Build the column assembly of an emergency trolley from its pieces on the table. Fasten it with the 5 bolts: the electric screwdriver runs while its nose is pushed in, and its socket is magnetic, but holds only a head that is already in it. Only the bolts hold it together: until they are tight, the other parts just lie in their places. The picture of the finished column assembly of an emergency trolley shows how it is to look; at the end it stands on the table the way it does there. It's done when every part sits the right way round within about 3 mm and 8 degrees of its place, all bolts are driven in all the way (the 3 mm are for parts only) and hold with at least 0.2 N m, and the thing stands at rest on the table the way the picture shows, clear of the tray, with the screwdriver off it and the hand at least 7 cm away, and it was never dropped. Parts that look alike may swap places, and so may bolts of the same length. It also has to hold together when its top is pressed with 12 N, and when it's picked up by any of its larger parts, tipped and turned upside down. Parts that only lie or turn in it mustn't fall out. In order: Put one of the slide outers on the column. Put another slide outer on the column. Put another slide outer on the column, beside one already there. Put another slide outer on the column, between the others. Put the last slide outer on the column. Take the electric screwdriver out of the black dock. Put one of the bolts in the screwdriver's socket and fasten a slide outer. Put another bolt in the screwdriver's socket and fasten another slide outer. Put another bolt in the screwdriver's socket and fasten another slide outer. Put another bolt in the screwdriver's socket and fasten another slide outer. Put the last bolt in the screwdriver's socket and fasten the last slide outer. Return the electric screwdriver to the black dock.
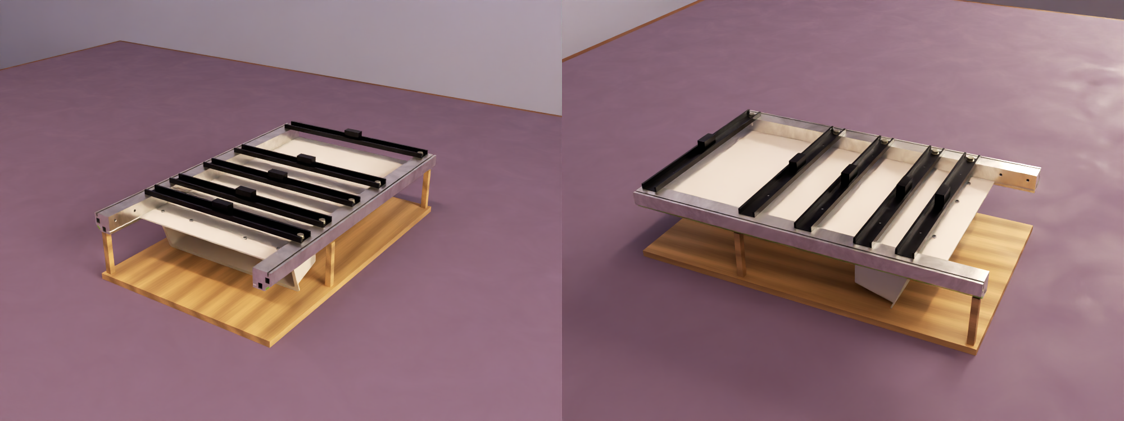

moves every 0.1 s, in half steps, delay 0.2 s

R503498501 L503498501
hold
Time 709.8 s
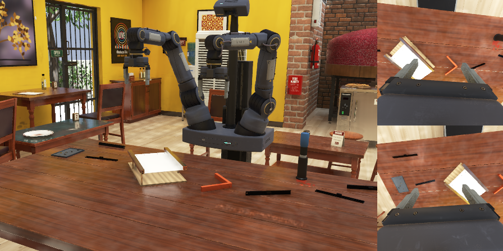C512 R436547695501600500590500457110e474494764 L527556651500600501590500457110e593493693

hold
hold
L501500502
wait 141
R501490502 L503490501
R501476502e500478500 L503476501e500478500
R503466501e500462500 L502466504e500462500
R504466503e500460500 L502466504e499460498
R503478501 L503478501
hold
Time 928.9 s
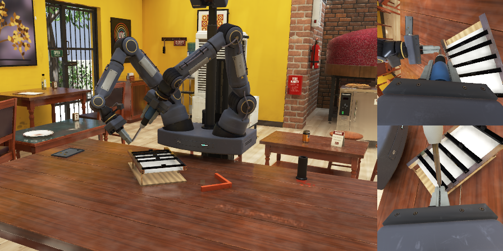C512 R435611657565576493475512404001e425503698 L453583648448582524581556481034e544489656

R507498501 L500500504492516506500
R509496505 L499500503485528509500
R509494505 L501500502481532511500
R506492504 L499500503479534512500
R504492503 L499500503478532510500
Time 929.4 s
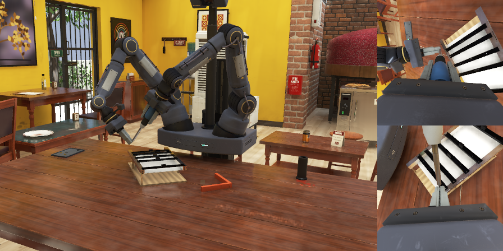C512 R435611657564576492474512404001e425503698 L453583648448582524574557465034e544489654

R502494499 L499502503478532510500
L501502502480532509500
R504496498 L501502502480534509500
R505496497 L501502502480534509500
L499502503480532509500
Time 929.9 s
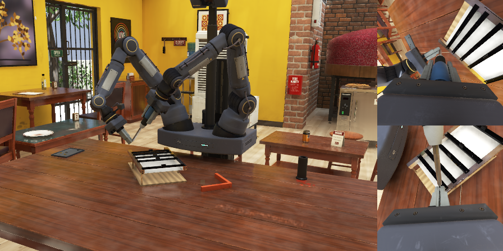C512 R435611657564576493475512404001e426503698 L453583648448582524554554435034e546490651

L499500503481532511500
L500500504479534512500
L500500504479534512500
L499500503481532511500e498504492
L499500503481532511500
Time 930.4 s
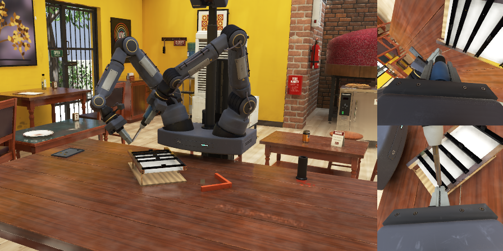C512 R435611657564576493475512404001e426503698 L453583648448582524526542413034e547491648

L500500504481532511500
L502502504481534511500
L501502502481534511500
L499500503481532511500
R505496502 L500500504484526508500
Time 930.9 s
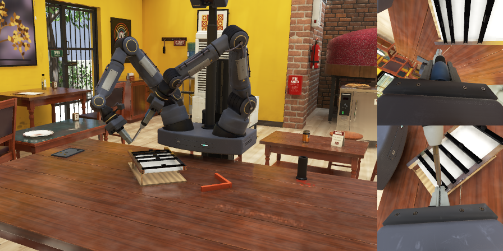C512 R435611657564576493475512404001e426503698 L453583648448582525494526404034e548492646

L500500504497508504500
L499500503506492499500
hold
hold
hold
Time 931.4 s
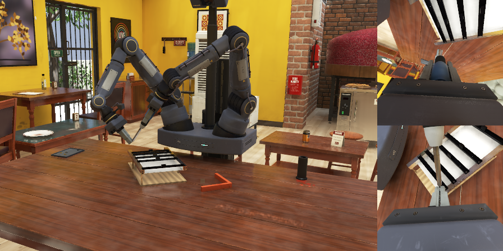C512 R435611657565576493475512404001e426503698 L453583648448582525484520403034e549493644

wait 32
R504498500499500498514
R504498500499500498509
R504498500
hold
L503498501500498500500
hold
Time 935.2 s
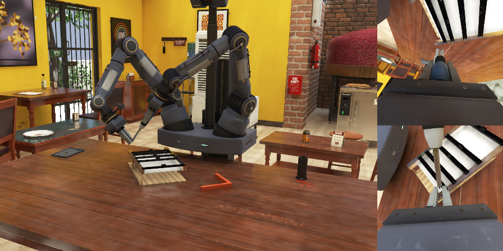C512 R436611657565575492475512404010e425503698 L452583648448582526484520403034e548493644

L503498501
L504496498
L506494495
L507490486500496496500
L508488474498492492500
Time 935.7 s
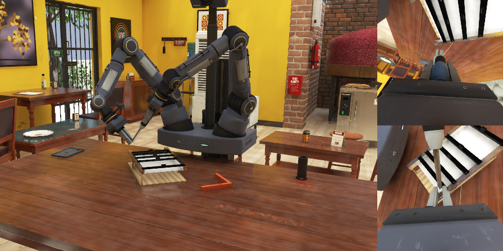C512 R435611657565575492475512404010e425503698 L452583648448582525485520403034e549493644

R499496503 L507490459497486488500
R496492502 L508492446496482482500
R495488498501502502500 L505494434496478478500
R496486495501504502500 L502498428496476478500
R504486485498510501500 L504498428496476478500
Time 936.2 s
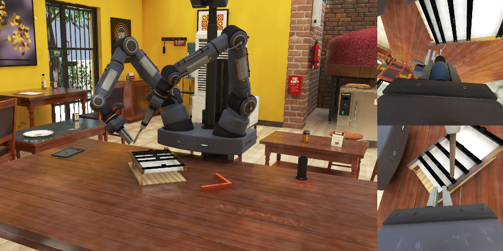C512 R435610657565575492474512404010e426503699 L454581637456588518499519402034e545492648

R513486472499516503489 L505496429495476476500
R529490458500522504500 L505494429495476476500
R545494446498528505500 L506494429497474475500
R554498440498532505500 L505496431495476476500
R555500439498534505500 L505498429495476476500
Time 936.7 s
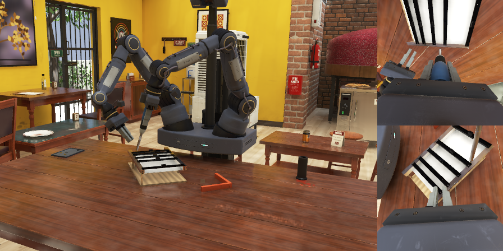C512 R437607650562577485463512408009e428500700 L454581619473596508523514404034e535495648

R555500439498534505500 L504502437497478479500
R556500436498534505500 L505508445497482484500
R556500434498534505500 L506514460496488486500
R555498433498534505500 L505520473498492490500
R555498433498534505500 L503522488
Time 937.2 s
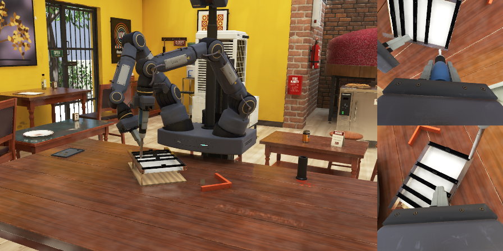C512 R452608633551579466436508424000e435497697 L455582601493600501545504411034e522505644

R554500435498534505500 L502520495500498500500
R556500434496534506500 L503514501
R555500437496532506500 L502508504
R550502446498528505500 L502502504
R542506452497524504500
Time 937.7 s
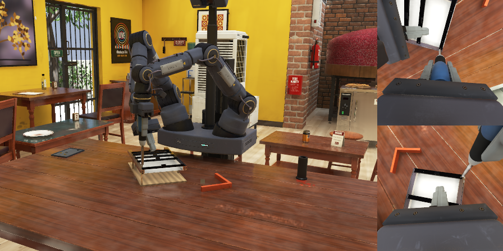C512 R468608613531581450413503451000e447497687 L455588597498600501548501413034e518510642

R531514463499520503500
R520522477499514503500
R513524490
R503522496
R502514499
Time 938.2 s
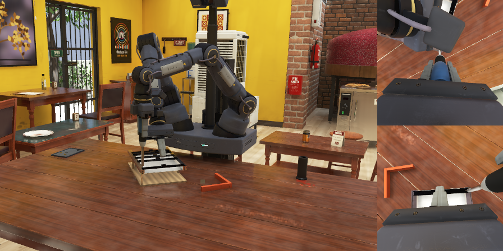C512 R476612603519581445405500467000e453500679 L455588597498600500548501412034e518510642

R503508501
R503502501
hold
hold
hold
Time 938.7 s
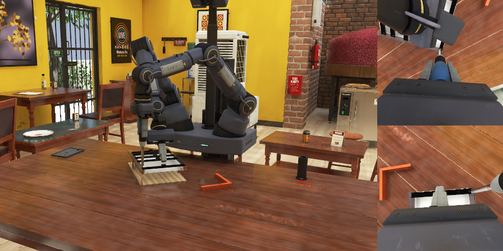C512 R477616602519581445405500468000e447505677 L455588597498600500548501412034e518510642

hold
hold
hold
hold
hold
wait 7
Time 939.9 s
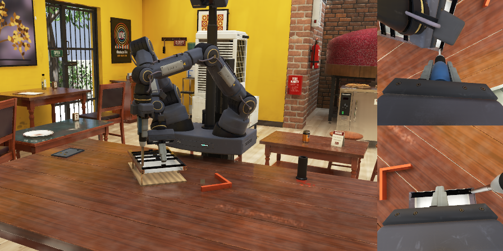C512 R477616602519581445405500468000e447505677 L455588597498600500548501412034e518510642

hold
hold
hold
hold
hold
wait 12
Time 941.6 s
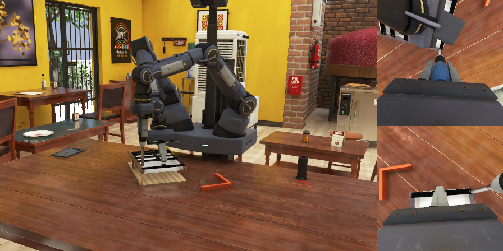C512 R477616602519581445405500468000e447505677 L455588597498600500548501412034e518510642

hold
hold
hold
hold
hold
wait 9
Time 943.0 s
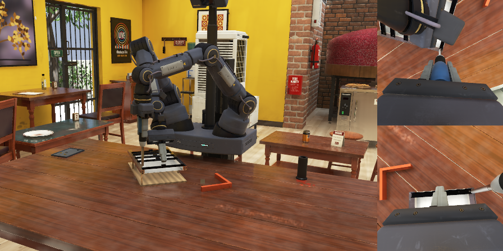C512 R477616602519581445405500468000e447505677 L455588597498600501548501412034e518510642

hold
hold
hold
hold
hold
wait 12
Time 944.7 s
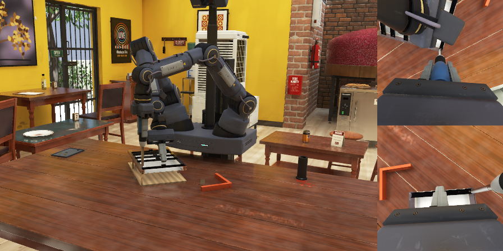C512 R477616602519581445405500468000e447505677 L455588597498600500548501412034e518510642

hold
hold
hold
hold
hold
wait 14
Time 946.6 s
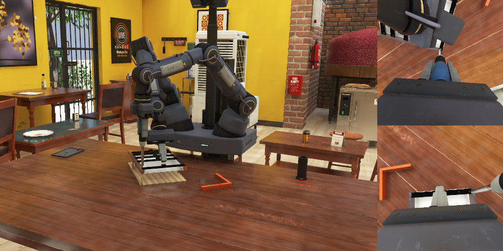C512 R477616602519581445405500468000e447505677 L455588597498600500548501412034e518510642

hold
hold
hold
hold
hold
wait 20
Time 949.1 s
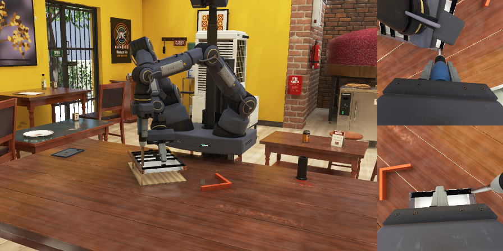C512 R477616602519581445405500468000e447505677 L455588597498600500548501412034e518510642

hold
hold
hold
hold
hold
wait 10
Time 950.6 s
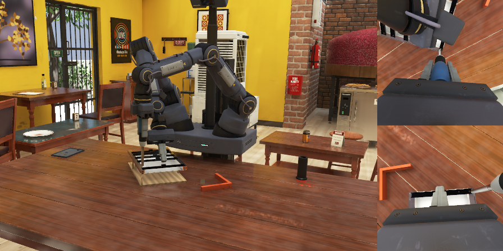C512 R477616602519581445405500468000e447505677 L455588597498600500548501412034e518510642

hold
hold
hold
hold
hold
